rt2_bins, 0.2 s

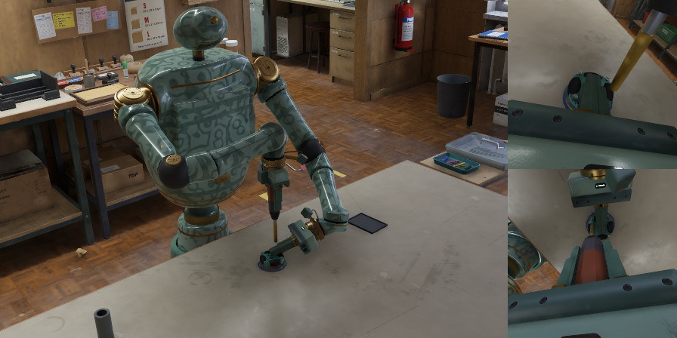R 419 0 952, -1 0 -100, 97 -26 -1, 32. L 435 -21 805, -34 -88 -33, -93 36 -1, 0. Base. Camera 1682 -1003 1797, -73 54 -41, 61 79 -4

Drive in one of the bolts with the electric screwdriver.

0 128 129 118 128 128 128 205 128 128 128 128 128 128 254 128 128 128
